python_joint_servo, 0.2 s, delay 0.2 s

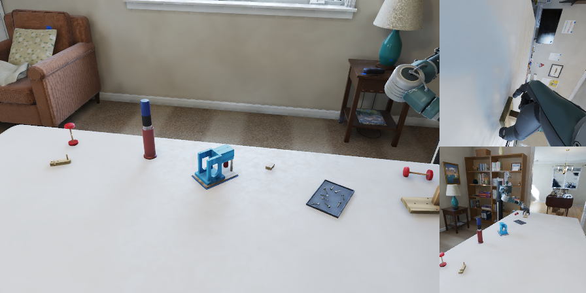R joints 65 55 -96 106 5 -84 43, 564 -329 18, 14 -81 -58, 99 17 0, 49, tips 15 3 125, 15 90 125, 6 44 74, -9 40 66, -21 39 60. Torso joints 612. Base. Camera 1444 -868 662, -85 -13 -51, -16 99 1
arm.servo_j([1.142, 0.956, -1.676, 1.851, 0.086, -1.468, 0.747])
arm.gripper.move(0.049)
arm.move_thumb(0.015, 0.003, 0.125)
arm.move_index(0.015, 0.090, 0.125)
arm.move_middle(0.006, 0.044, 0.074)
arm.move_ring(-0.009, 0.040, 0.066)
arm.move_little(-0.021, 0.039, 0.060)
torso.move(0.612)
base.move(0.000, 0.000, 0.000)

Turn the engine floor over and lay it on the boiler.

arm.servo_j([1.132, 0.958, -1.678, 1.835, 0.075, -1.449, 0.756])
arm.gripper.move(0.048)
arm.move_thumb(0.015, 0.004, 0.125)
arm.move_ring(-0.010, 0.040, 0.065)
arm.move_little(-0.021, 0.039, 0.059)
